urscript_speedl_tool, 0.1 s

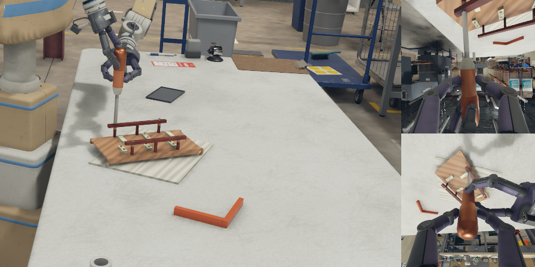R -180 487 1753, 45 89 -7, 14 0 99, 29, tips 0 -23 145, 0 22 145. L -178 536 1760, -1 31 -95, 100 0 -2, 23, tips 0 20 145, 0 -19 145. Base. Camera 739, 3 36 93, 100 -9 0

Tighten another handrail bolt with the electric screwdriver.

speedl(in_tool([0.000, 0.000, 0.000, 0.00, 0.00, 0.00]), a=5) # right
rq_move(227) # right
set_thumb([0.000, 0.000, 0.000]) # right
set_index([0.000, 0.000, 0.000]) # right
speedl(in_tool([0.000, 0.000, 0.000, 0.00, 0.00, 0.00]), a=5) # left
rq_move(239) # left
set_thumb([0.000, 0.004, 0.009]) # left
set_index([0.000, 0.000, 0.000]) # left
set_base([0.000, 0.000, 0.00])
